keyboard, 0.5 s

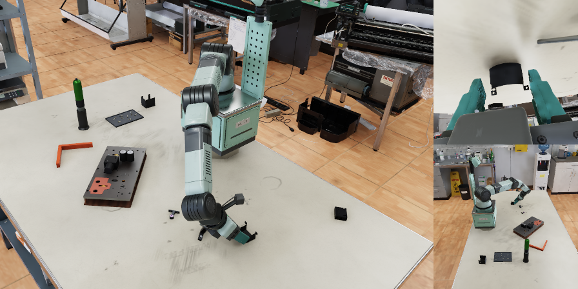R 109 895 890, 54 76 36, -56 0 83, 58. Camera 933, 3 54 84, 100 -5 0

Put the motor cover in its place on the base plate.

> d6 f9 w4
